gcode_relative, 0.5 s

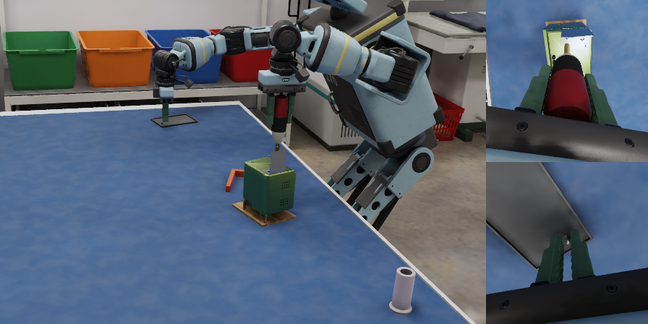R 645 -288 31, 0 -1 -100, 12 99 -1, 10. L 517 507 280, 0 1 -100, 100 -1 0, 37. Base. Camera 1120 2019 807, -30 -88 -37, -95 30 5

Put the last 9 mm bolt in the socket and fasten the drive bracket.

T1 G91 G1 X-0.2 Y-0.8 Z-1.1 A0.0 B-0.1 C2.2 S11.9
T2 G91 G1 X0.0 Y0.0 Z0.0 A0.0 B0.0 C0.0 S0.4
